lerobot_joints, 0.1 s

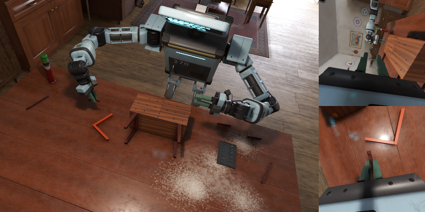R joints 110 71 -80 86 -75 85 -71, 515 -436 108, 0 33 -95, 100 -8 -2, 9. L joints 71 49 -33 114 -46 51 -148, 466 104 279, 0 -100 -1, 1 1 -100, 24. Torso joints 355. Base. Camera 1270 92 1019, -67 -14 -73, -30 95 9
{"right_j1.pos": 110.5, "right_j2.pos": 70.8, "right_j3.pos": -80.1, "right_j4.pos": 86.3, "right_j5.pos": -74.8, "right_j6.pos": 84.5, "right_j7.pos": -70.5, "right_grip.pos": 8, "left_j1.pos": 71.1, "left_j2.pos": 48.8, "left_j3.pos": -33.2, "left_j4.pos": 113.7, "left_j5.pos": -45.6, "left_j6.pos": 50.6, "left_j7.pos": -148.0, "left_grip.pos": 22, "t1.pos": 355.1, "forward.pos": 0.0, "left.pos": 0.0, "turn_left.pos": 0.0}

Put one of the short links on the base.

{"right_j1.pos": 109.7, "right_j2.pos": 71.4, "right_j3.pos": -76.3, "right_j4.pos": 91.0, "right_j5.pos": -67.4, "right_j6.pos": 83.7, "right_j7.pos": -77.3, "right_grip.pos": 0, "left_j1.pos": 71.1, "left_j2.pos": 48.8, "left_j3.pos": -33.2, "left_j4.pos": 113.7, "left_j5.pos": -45.6, "left_j6.pos": 50.6, "left_j7.pos": -148.0, "left_grip.pos": 22, "t1.pos": 354.9, "forward.pos": 0.0, "left.pos": 0.0, "turn_left.pos": 0.0}
